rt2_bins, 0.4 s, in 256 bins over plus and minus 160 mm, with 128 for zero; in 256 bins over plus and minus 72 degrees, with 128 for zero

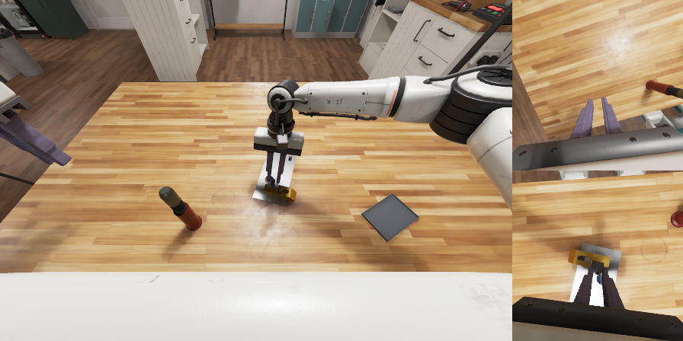R 444 -58 51, -21 2 -98, 22 98 -3, 20. L 381 442 233, 0 0 -100, -14 -99 0, 20. Base. Head 0 55. Camera 142 0 524, 57 0 -82, 0 -100 0

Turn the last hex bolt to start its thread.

0 125 129 129 126 109 142 216 128 128 128 128 128 128 215 128 128 128 128 128
